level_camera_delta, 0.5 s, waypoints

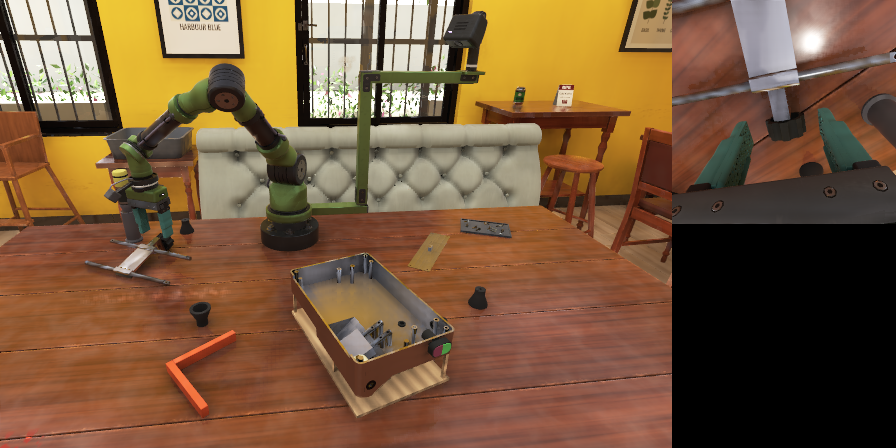R -477 465 969, 3 100 4, -93 1 36, 68. Camera 535, 0 42 91, 100 -1 0

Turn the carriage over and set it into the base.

R473473427523500492500
